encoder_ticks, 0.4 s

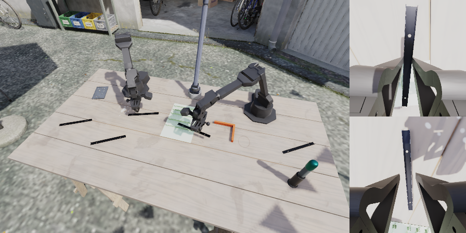R joints 30 -3 130 0 54 -80, 303 -328 809, -1 0 -100, -94 -34 1, 27. L joints 49 30 78 0 72 -54, 382 106 824, 0 0 -100, 98 -21 0, 14. Camera 1066 196 1683, -64 -22 -73, -29 96 -3
2391,2011,3523,2050,2665,1141,27,2600,2385,2939,2047,2867,1439,14

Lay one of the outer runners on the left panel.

2391,2011,3523,2050,2665,1141,27,2721,2376,2940,2049,2868,1609,11
